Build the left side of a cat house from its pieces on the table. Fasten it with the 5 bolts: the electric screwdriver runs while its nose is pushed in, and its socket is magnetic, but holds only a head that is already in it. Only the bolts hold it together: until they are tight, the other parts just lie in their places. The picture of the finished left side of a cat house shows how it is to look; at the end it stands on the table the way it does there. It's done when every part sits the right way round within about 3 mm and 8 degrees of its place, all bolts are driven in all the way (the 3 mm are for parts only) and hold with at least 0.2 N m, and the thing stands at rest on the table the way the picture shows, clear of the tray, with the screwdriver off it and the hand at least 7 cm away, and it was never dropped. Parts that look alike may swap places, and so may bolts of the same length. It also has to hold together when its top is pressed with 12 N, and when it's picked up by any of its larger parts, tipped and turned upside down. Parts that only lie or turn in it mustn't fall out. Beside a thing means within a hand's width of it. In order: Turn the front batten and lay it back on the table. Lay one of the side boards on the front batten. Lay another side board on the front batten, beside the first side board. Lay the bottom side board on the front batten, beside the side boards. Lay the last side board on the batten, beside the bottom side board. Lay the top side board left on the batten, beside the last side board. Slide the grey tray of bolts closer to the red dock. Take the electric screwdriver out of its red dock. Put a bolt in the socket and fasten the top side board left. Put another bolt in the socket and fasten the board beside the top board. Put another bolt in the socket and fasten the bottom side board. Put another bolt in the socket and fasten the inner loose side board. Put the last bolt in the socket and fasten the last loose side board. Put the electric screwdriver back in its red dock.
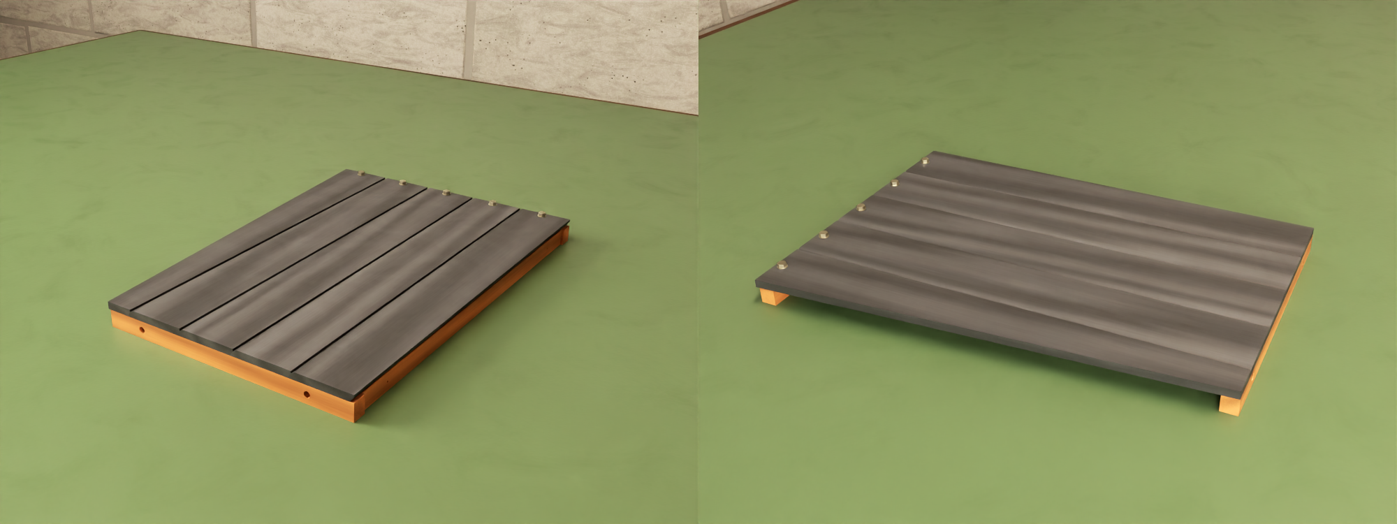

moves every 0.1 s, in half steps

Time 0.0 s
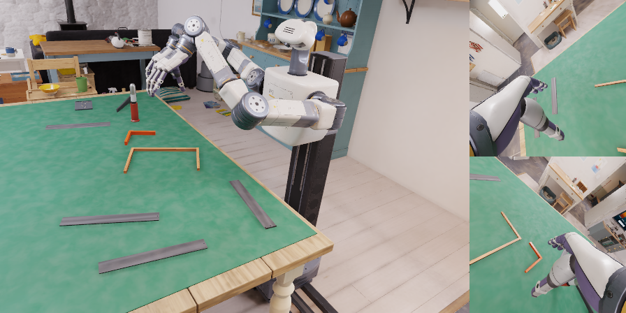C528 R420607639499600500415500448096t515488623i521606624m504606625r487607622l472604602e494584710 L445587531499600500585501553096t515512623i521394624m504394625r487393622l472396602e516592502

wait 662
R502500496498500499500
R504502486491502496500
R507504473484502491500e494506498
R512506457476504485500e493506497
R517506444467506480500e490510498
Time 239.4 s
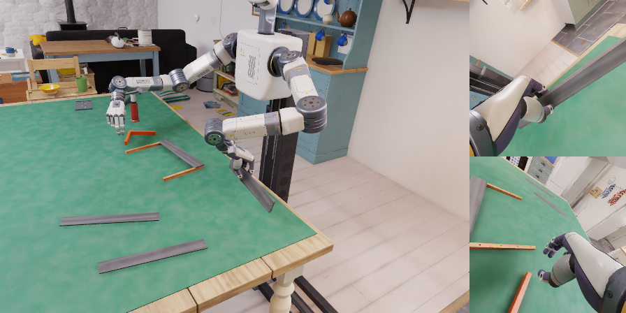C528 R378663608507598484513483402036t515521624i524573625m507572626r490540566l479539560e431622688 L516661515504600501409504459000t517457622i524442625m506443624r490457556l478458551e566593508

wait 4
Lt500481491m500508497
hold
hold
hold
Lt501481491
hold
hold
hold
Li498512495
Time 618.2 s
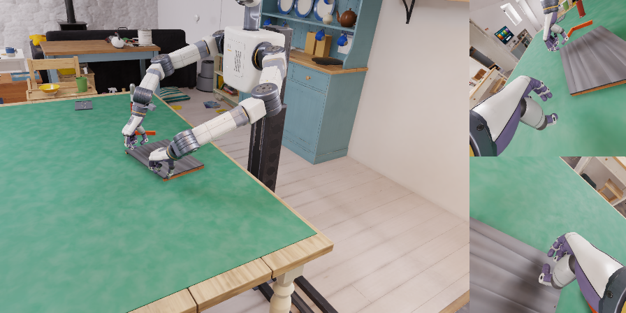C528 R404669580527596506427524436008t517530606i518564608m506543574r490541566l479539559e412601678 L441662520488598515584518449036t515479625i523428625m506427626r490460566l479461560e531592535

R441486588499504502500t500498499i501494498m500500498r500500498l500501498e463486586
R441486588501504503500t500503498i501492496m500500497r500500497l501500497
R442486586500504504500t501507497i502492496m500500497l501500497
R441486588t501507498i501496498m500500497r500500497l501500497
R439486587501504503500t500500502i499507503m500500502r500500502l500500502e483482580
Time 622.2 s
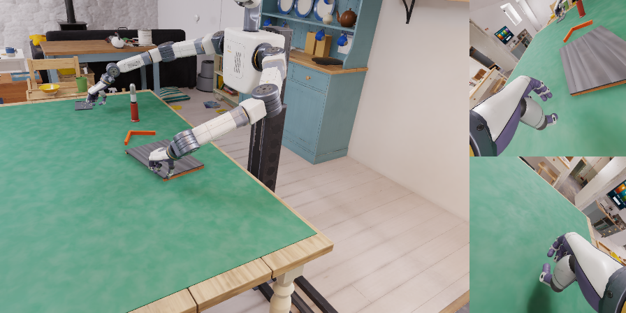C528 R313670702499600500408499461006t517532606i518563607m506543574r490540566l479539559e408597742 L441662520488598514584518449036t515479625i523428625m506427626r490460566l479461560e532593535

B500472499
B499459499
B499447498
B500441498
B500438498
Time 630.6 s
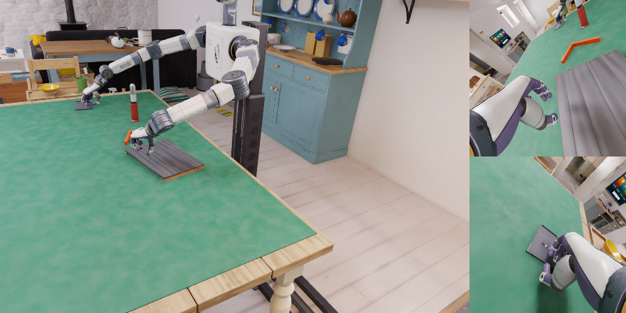C528 R292682734499600500408499461006t517532606i518563607m506543574r490540566l479539559e382603778 L414662563488598515583518448036t515479625i523428625m506427626r490460566l479461560e504593577

R499510497
R500504500
hold
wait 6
R500502500
R500504500
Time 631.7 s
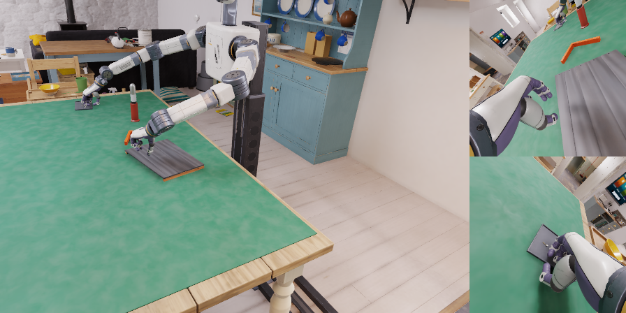C528 R292683734499600500408499461006t517532606i518563607m506543574r490540566l479539559e382603777 L414662563488598515583518448036t515479625i523428625m506427626r490460566l479461560e504593577

R500508500
R500508500
R500508500t500501500i500499500
Rt500506498i500495499m500500499r500500498l500500499
R502506501t501511495i501491496m500500497r500500497l500500497
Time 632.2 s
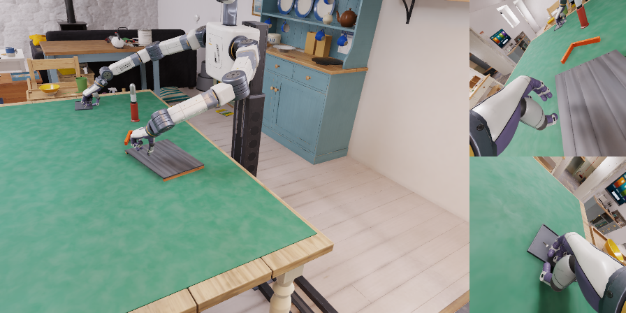C528 R291684734499600500408499461002t517535605i518560606m506543573r490541565l479539559e382604776 L414662563488598515583518448036t515479625i523428625m506427626r490460566l479461560e504593577

Rt502515493i503487494
Rt501510495i501492497m500500497r500500497l501500497
Rt501507498i500498501m500500497r500500497l501501497
Rt501509496i500495499m500500497
Ri501495498m500500497r500500497l500500498
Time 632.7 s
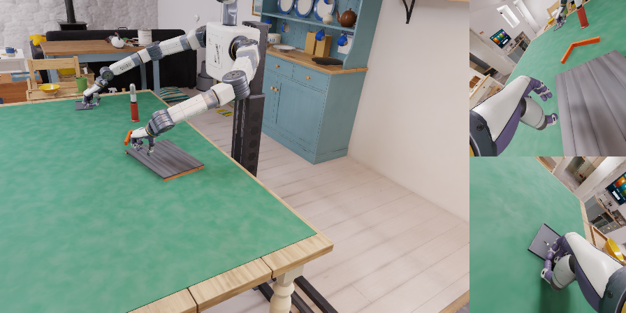C528 R292684734499600500408499461000t518539605i520554605m506543568r490541561l480540554e382604777 L414662563488598515583518448036t515479625i523428625m506427626r490460566l479461560e504593577

Rt501512493i501493495m500500497l500500498
Ri501492495m500500497r500501497
Rt502515492i502489494m500500497l500501498
Rr499501498
Rm500501498r499501498
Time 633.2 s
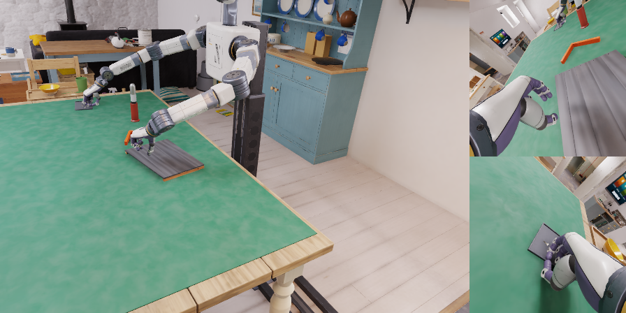C528 R292684734499600500408499461000t518539605i520553605m506543564r490541557l479540552e382604777 L414662563488598515583518448036t515479625i523428625m506427626r490460566l479461560e504593577

Ri501489493l499501499
Rt502516491m500501499r500501499
Rm500501499r500501499e518546494
hold
hold
hold
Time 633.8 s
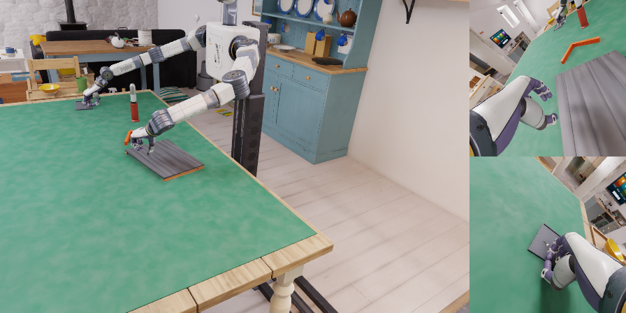C528 R292684734499600500408499461000t518539605i520553606m506545563r490543556l478541551e385609777 L414662563488598515583518448036t515479625i523428625m506427626r490460566l479461560e504592577

hold
hold
R500504500
R504504502500496500500i502489492
R509504504500494500500
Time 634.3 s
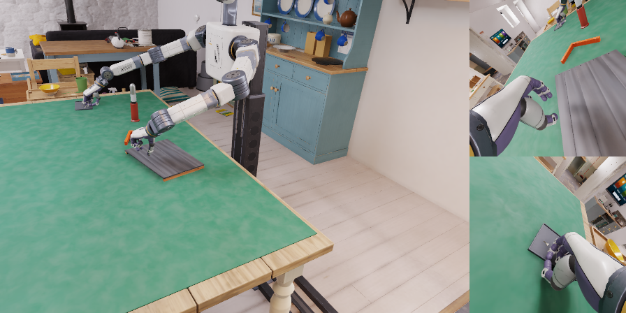C528 R292684734499600500408499460000t518540606i519554606m506545563r490543556l478541551e385609777 L414662563488598515584518448036t515479625i523428625m506427626r490460566l479461560e504592577

R517504507501492498500
R526504511501490498500t503514491i503487491
R533504514501488498500t502512492
R540506517501486498500
R546506520501486498500t501509494i504484489
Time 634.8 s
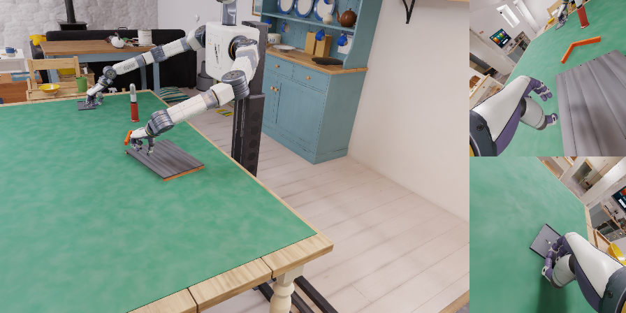C528 R298684736499600500413499451000t518544604i518558608m506545562r490543556l478541551e387609784 L414663563488598515584518448036t515479625i523428625m506427626r490460566l479461560e504592577

R552506522500484500500
R554506525502484501500i504482488
R556508526501484498500i504482488
R559508525501486498500t501508495i504483488
R558502527501488498500t501510493i503484491
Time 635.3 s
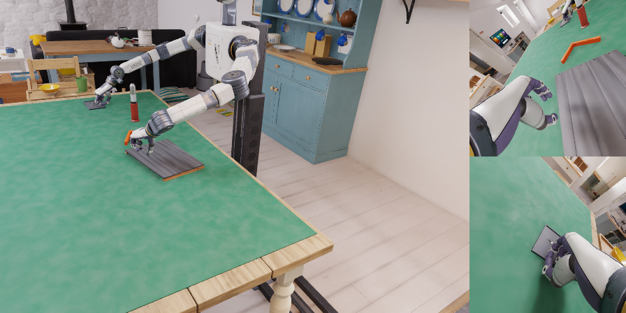C528 R309684741498600500419499441000t518545603i519556606m506545562r490543556l478541551e392607797 L414663563488598515584518448036t515479625i523428625m506427626r490460566l479461560e504592577

R558502527501488498500
R555512528501490498500t502510493i503486493
R550510521500490500500t502512492i503486492
R491498496500500500500t502513491i503486491
hold
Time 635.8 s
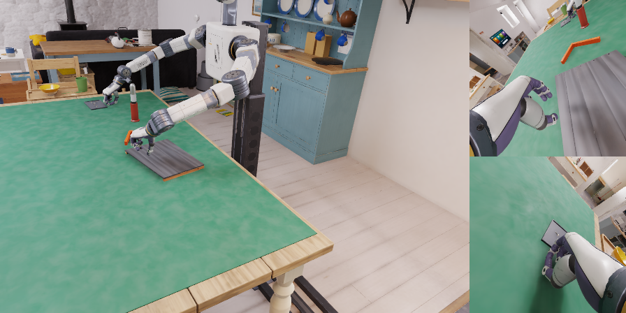C528 R318684746499600501423499436000t518544605i519553607m506545562r490543556l478541551e397603805 L414662564488598515583518448036t515479625i523428625m506427626r490460566l479461560e504592577

Rt502514491i503486491
R500502500
hold
Rt502515490i503485490
hold
hold
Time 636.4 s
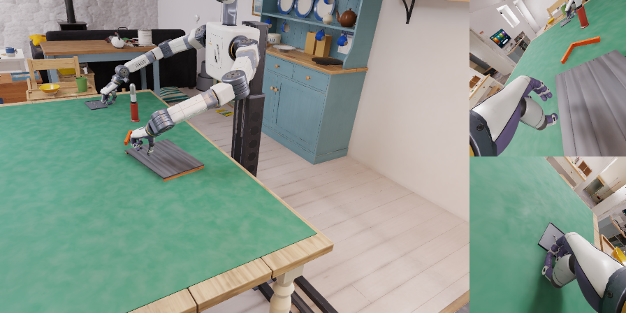C528 R315683744499600500422499437000t518544606i519552608m506545562r490543556l478541551e396604803 L414662563488598515583518448036t515479625i523428625m506427626r490460566l479461560e504592577

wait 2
Rt502513491i503488491m500500501r500500501l500500501
Rt500502497i500497496m500499505r500499502l500500503
Rt500491501i499507499m500499509r500498506l501498507
Rt500488501i499510500m500499509r500498509l501498505
Ri498512501
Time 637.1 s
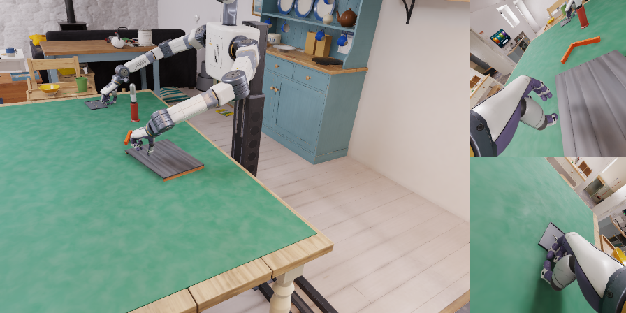C528 R315683744499600500422499437000t518538605i519557606m507544571r490541562l478540556e396604803 L414662563488598515583518448036t515479625i523428625m506427626r490460566l479461560e504592577

Ri499509502m500499503l500500502
Ri499506501m500500502
Ri499505502
R500500500l501500501
R500498500i499503502
R494490504i500501501l500500501
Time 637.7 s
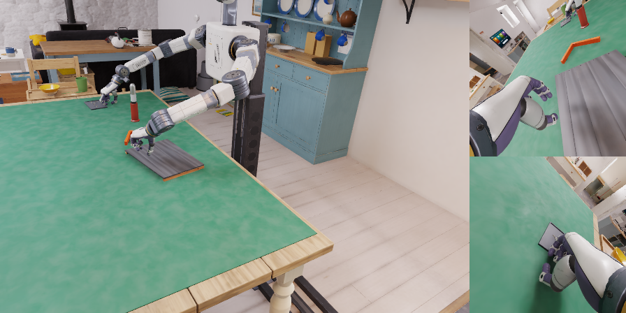C528 R315683744499600500422499437008t518532606i517565608m507544574r490540566l479539559e396604803 L414662563488598515583518448036t515479625i523428625m506427626r490460566l479461560e504592577

R485478509i500500501
R468468519i500498500
R453464528i500497499
R444464535
R440464538
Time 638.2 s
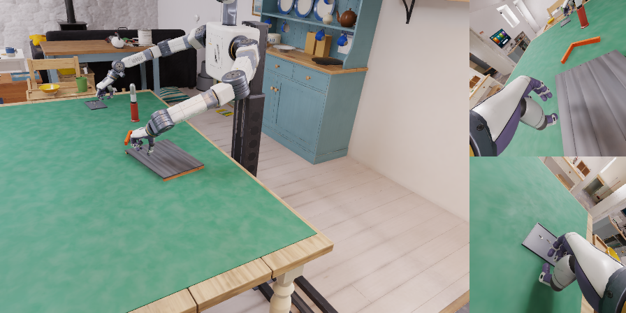C528 R307676749499600500422499437007t518531606i518564608m507544574r490540566l478539559e394603801 L414662563488598515583518448036t515479625i523428625m506427626r490460566l479461560e504592577

R446470534i500499500
R462478523
R478486515
hold
hold
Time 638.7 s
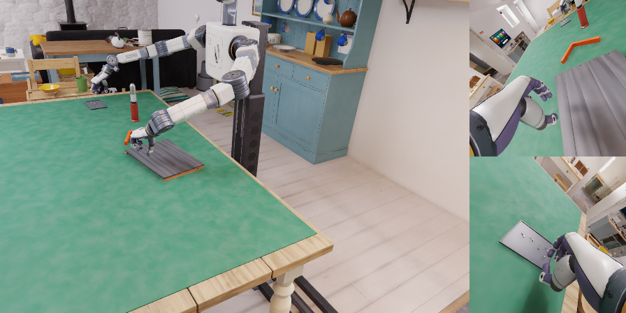C528 R299671755499600500422499437007t518532606i518563608m507544574r490540566l478539559e391603797 L414662563488598515583518448036t515479625i523428625m506427626r490460566l479461560e504592577

hold
hold
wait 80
R502502496
R506506492500502500500
R512514483
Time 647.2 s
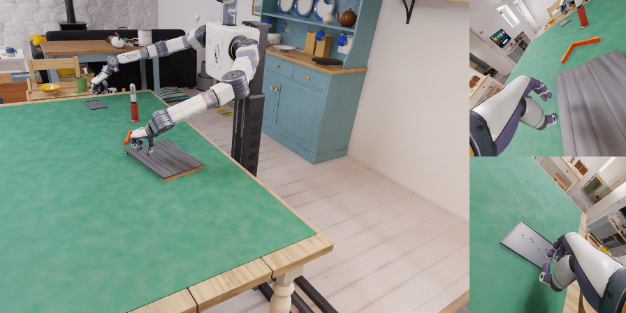C528 R299671754499600500422499438007t518532606i518563608m507544574r490540566l478539559e391603797 L414662563488598515583518448036t515479625i523428625m506427626r490460566l479461560e504592577

R517518475500502500500
R521522470500502500500
R522524468500502500500
R520520474500502500500
R516516478501502498500
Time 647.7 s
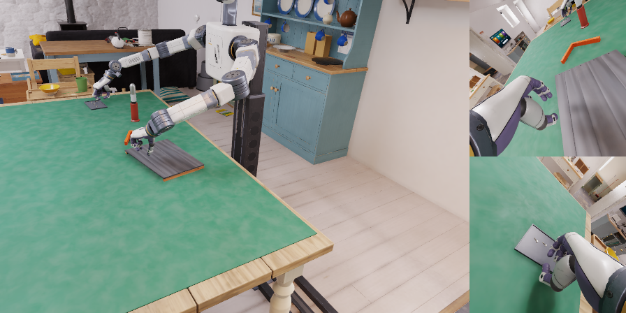C528 R304677747499600501421500439007t518532606i518563608m507544574r490540566l478539559e392605798 L414662563488598515583518448036t515479625i523428625m506427626r490460566l479461560e504592577

R510510487
hold
hold
hold
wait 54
R505502493e499494502
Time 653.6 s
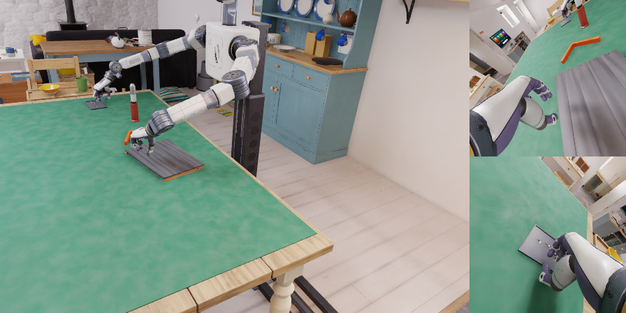C528 R305678745500600501420500439007t518532606i518563608m507544574r490540566l478539559e392605798 L414662563488598515583518448036t515479625i523428625m506427626r490460566l479461560e504592577

R510506487
R518510477
R521516470
R520518474
R515520480
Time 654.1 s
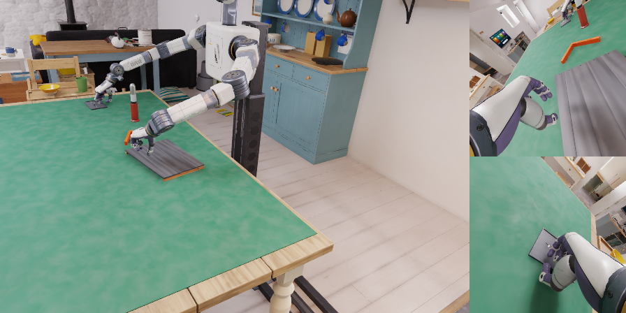C528 R309680740499600501420500439007t518532606i518563608m507544574r490540566l478539559e393605798 L414662563488598515583518448036t515479625i523428625m506427626r490460566l479461560e504592577

R508516492
R502512496
R500506500
hold
hold
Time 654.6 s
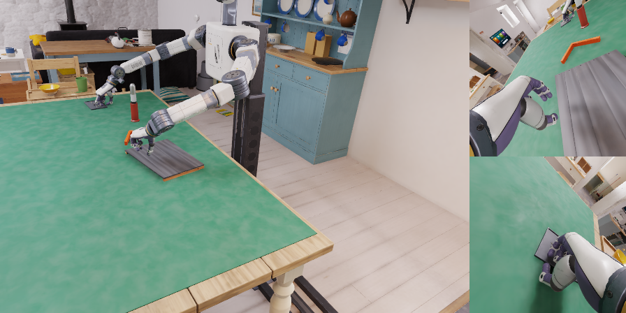C528 R310683739500600501420500439007t518532606i518563608m507544574r490540566l478539559e393607797 L414662563488598515583518448036t515479625i523428625m506427626r490460566l479461560e504592577

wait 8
R500504500
R500506500
R500510500
R500510500t499503500i500496500
R500508500500500500500t500503498i501497499m500500499l501500500
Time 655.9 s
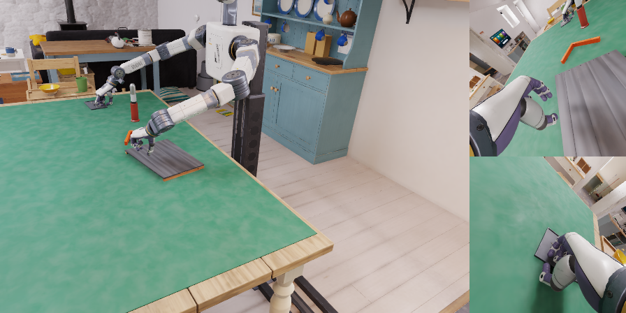C528 R310684739499600500420499439004t518533606i518561607m507544574r490540566l478539559e393607796 L414662563488598515583518448036t515479625i523428625m506427626r490460566l479461560e504592577

R502506501t501509496i502492497m500500497r500500497l501500498
Rt502513493i503488494
Rt501510495i501491496m500500497r500500497l501500497
Rt501507497i500496499m500500497r500500497
Rt500505498i499498500m500500497l500500498
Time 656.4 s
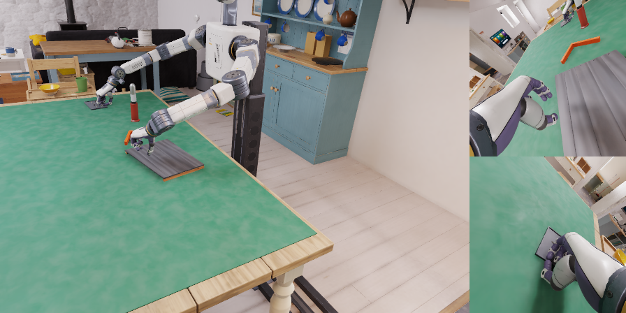C528 R310684739499600501420500439000t518538604i520554604m507544569r490540562l479540556e393607797 L414662563488598515583518448036t515479625i523428625m506427626r490460566l479461560e504592577

Rt500503500i500500501m500500497r500500497l500500498
R499504497m500500497l500500498
Rt500502499m500500497r500501497l500501498
Rt500506498i500497499m500500497l500501498
Rt501511495i501492497m500501498
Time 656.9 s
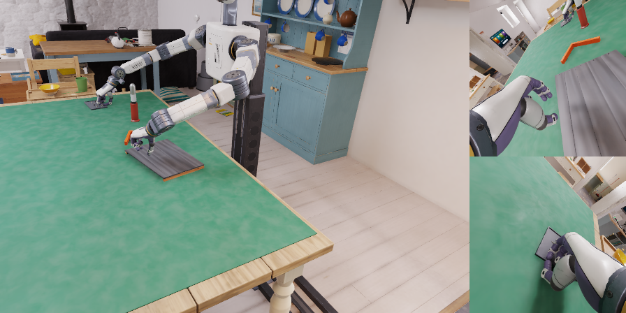C528 R310684739499600500420499439000t518538604i519553605m507544565r490541558l479541553e393607797 L414662563488598515583518448036t515479625i523428625m506427626r490460566l479461560e504592577

Rt502515492i502489494m500501498r500501499l500501499
Rr500501499l500501499
Rt502516491i502488493r500501498l500501499
hold
Ri502488493m500500499r499501499l500500499
R499506497e518542493
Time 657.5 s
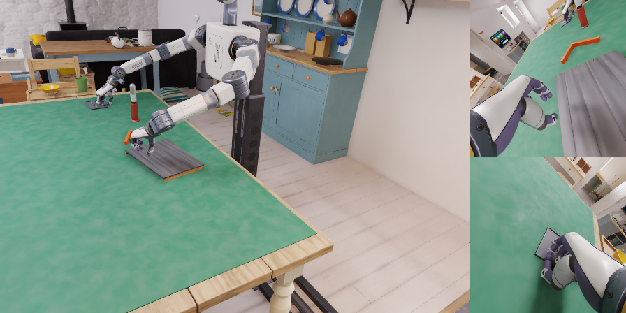C528 R310684739499600500420499440000t518539605i520553606m507545563r490542556l478542551e393607797 L414662563488598515583518448036t515479625i523428625m506427626r490460566l479461560e504592577

hold
hold
hold
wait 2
R500504500
R504504502500496500500
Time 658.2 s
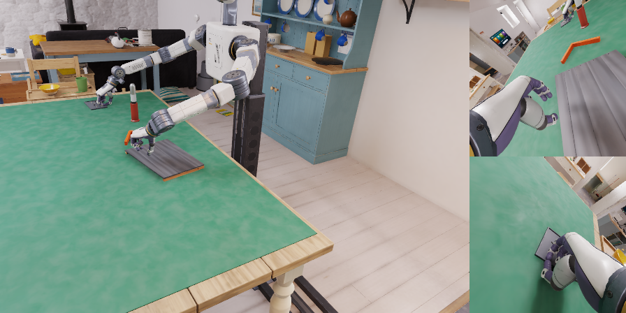C528 R310684739499600500420499439000t518539606i520553606m507545563r489543556l478542551e395612796 L414662563488598515583518448036t515479625i523428625m506427626r490460566l479461560e504592577

R508504506500492500500i502488492
R513504510500488500500t502516490
R520504515501486498500
R526504520501482498500i502486490
R534506523501480498500t502513491
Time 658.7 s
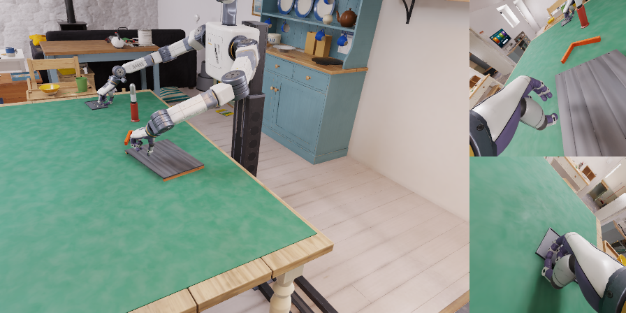C528 R312683741499600500427499432000t518542605i519556608m507545563r489543556l478542551e396611799 L414663563488598515584518448036t515479625i523428625m506427626r490460566l479461560e504592577

R538508527501478498500t502511492i503484489
R541506531501476498500t502511493i503484490
R542500535501474498500
R543502536501474498500t502511493i503484491
R543506536500476500500
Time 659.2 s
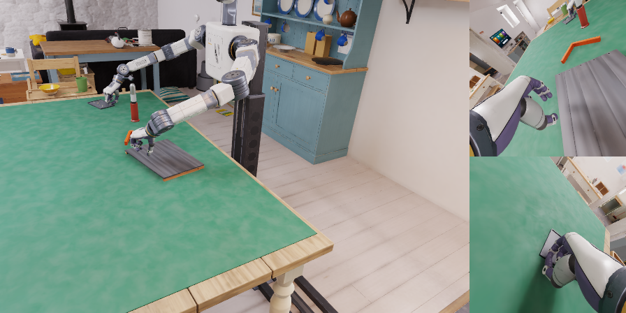C528 R321683747499600500442500419000t518545604i519553607m507545562r489543556l478542551e400608806 L414662563488598515583518448036t515479625i523428625m506427626r490460566l479461560e504592577

R542514533500478500500t502512491i503485491
R539508530500480500500t502513491
R487494490500506500500i503485490
Rt502514490
hold
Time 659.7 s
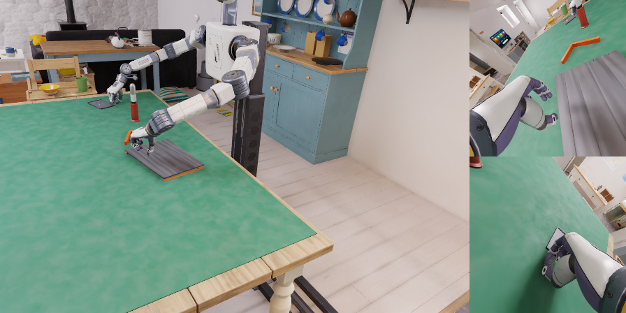C528 R324683749499600499446499416000t518544605i519552607m507545562r489543556l478542551e402608808 L414662563488598515583518448036t515479625i523428625m506427626r490460566l479461560e504592577

Rt502515490
hold
hold
R498502499i503485489
hold
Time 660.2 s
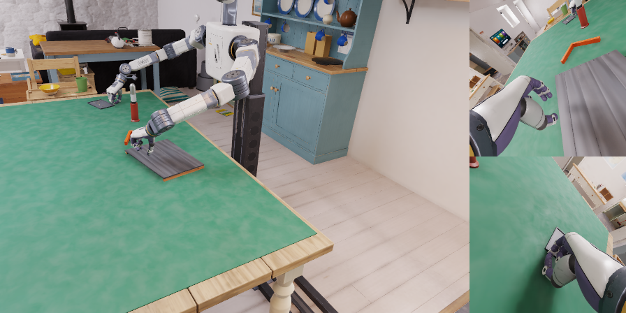C528 R324683749499600500446499416000t518544606i519552608m507545562r489543556l478542551e402608808 L414662563488598515583518448036t515479625i523428625m506427626r490460566l479461560e504592577

hold
Ri503485489
Rt501512492i502488492m500500502r500500501l500500501
Rt500501498i500498496m500499506r500500502l501498503
Rt500490501i499508499m500498508r500499505l501497505
Rt499488501i498511500m500499506r501498508l501499504
Ri498512501l500500503
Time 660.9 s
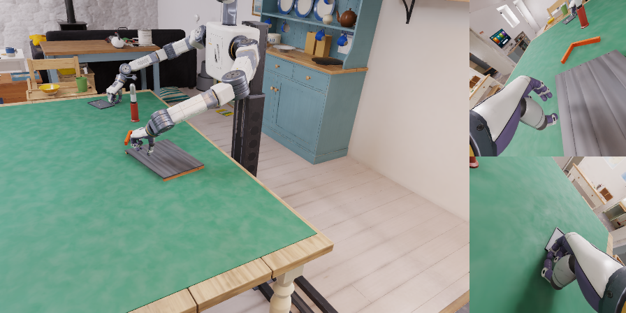C528 R324683749499600500446499416000t518537606i519557606m507543570r490541561l478539555e402608808 L414662563488598515583518448036t515479625i523428625m506427626r490460566l479461560e504592577

Ri499509501m500500502r500499505l500500502
Rt500498500i499506501m499500502
Rm499500503l500500502
R500500500
R500496500i499501502l501500502
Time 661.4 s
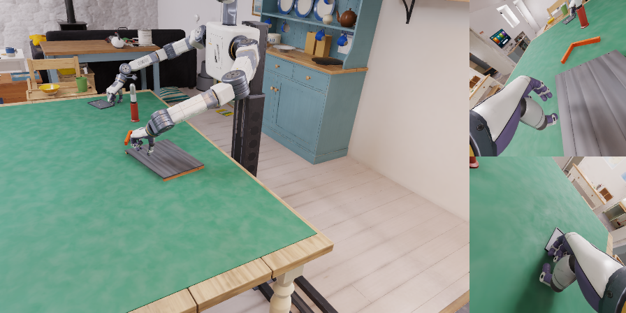C528 R324683749499600500446499416007t517532606i518565607m506543573r490540566l478539558e402608808 L414662563488598515583518448036t515479625i523428625m506427626r490460566l479461560e504592577

R493488501i500500502
R481476505
R464468508i500497500
R447464512i500497499
R435464514
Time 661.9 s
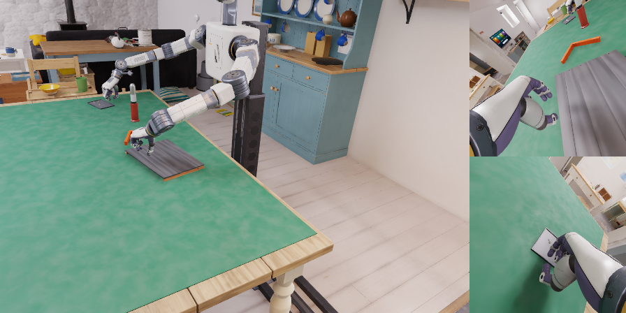C528 R317677751499600500446499416007t517531606i517564609m506543574r490540566l479539559e399607805 L414662563488598515583518448036t515479625i523428625m506427626r490460566l479461560e504592577

R432466517
R444472515
R459478511
R478488506
hold
